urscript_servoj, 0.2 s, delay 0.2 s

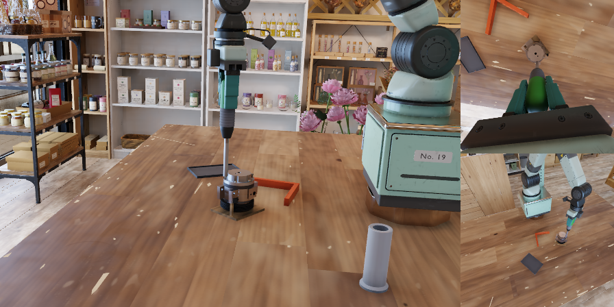R joints -12 27 5 109 -3 44 -5, 436 93 260, 0 0 -100, -40 92 0, 33. Camera 312 1167 430, 10 -96 -26, -99 -11 3
servoj([-0.2022, 0.4727, 0.0920, 1.8969, -0.0580, 0.7749, -0.0875])
rq_move(165)

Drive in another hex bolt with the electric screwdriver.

servoj([-0.2076, 0.4824, 0.0884, 1.9006, -0.0640, 0.7614, -0.0807])
rq_move(191)
